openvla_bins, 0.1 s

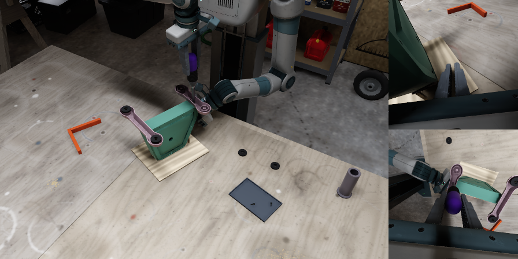R -9 -192 1095, 5 60 80, -69 59 -41, 33. L -90 7 1358, -79 57 22, -29 -67 69, 8. Base. Camera 976, 0 -72 -70

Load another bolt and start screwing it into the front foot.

130 128 128 128 125 131 2 128 128 128 128 128 128 18 128 128 128
